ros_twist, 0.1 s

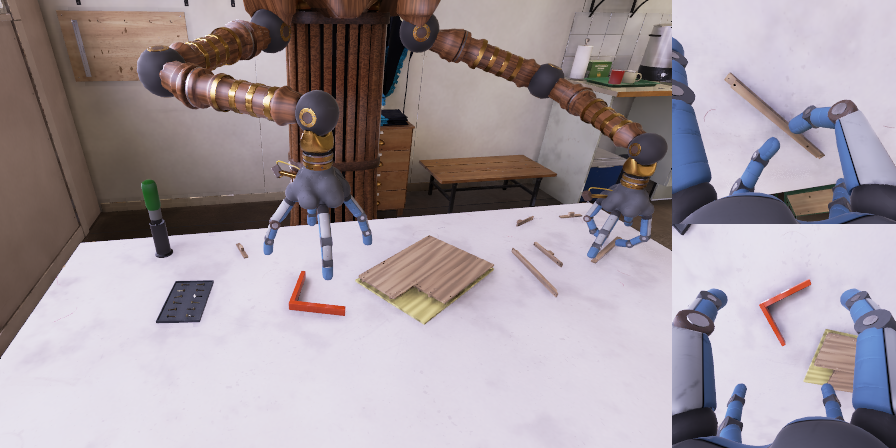R 719 -190 168, 0 0 -100, 0 100 0, 195, tips 0 -110 179, 109 0 179, 0 109 179, -109 0 179. L 628 684 27, 0 0 -100, -87 -49 0, 25, tips 0 23 163, 146 0 157, 0 -22 163, -144 0 160. Base. Camera 1467 -303 629, -86 17 -48, 19 98 1

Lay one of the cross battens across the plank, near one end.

right_twist: {linear: {x: 0.000, y: 0.000, z: 0.000}, angular: {x: 0.00, y: 0.00, z: 0.00}}
right_gripper: {position: 0.195}
right_thumb: {thumb_x: 0.000, thumb_y: 0.000, thumb_z: 0.000}
right_index: {index_x: 0.000, index_y: 0.000, index_z: 0.000}
right_middle: {middle_x: 0.000, middle_y: 0.000, middle_z: 0.000}
right_ring: {ring_x: 0.000, ring_y: 0.000, ring_z: 0.000}
left_twist: {linear: {x: 0.012, y: -0.001, z: -0.046}, angular: {x: 0.00, y: 0.00, z: 0.00}}
left_gripper: {position: 0.026}
left_thumb: {thumb_x: 0.000, thumb_y: 0.000, thumb_z: 0.000}
left_index: {index_x: 0.000, index_y: 0.000, index_z: 0.000}
left_middle: {middle_x: 0.000, middle_y: 0.000, middle_z: 0.000}
left_ring: {ring_x: 0.000, ring_y: 0.000, ring_z: 0.000}
cmd_vel: {linear: {x: 0.000, y: 0.000}, angular: {z: 0.00}}
